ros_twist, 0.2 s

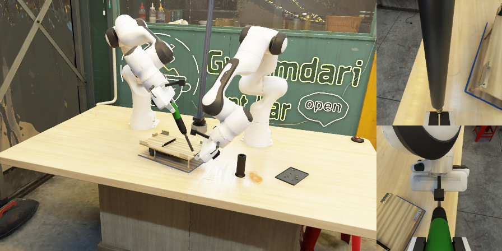R 626 47 331, -10 61 -79, 99 17 1, 30. L 607 155 125, 11 -67 -73, -99 -17 0, 2. Camera 1814 463 717, -90 -27 -34, -29 96 3

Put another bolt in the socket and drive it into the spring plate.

right_twist: {linear: {x: 0.000, y: 0.000, z: 0.000}, angular: {x: 0.00, y: 0.00, z: 0.00}}
right_gripper: {position: 0.000}
left_twist: {linear: {x: 0.002, y: -0.003, z: -0.003}, angular: {x: 0.00, y: 0.00, z: 0.00}}
left_gripper: {position: 0.000}
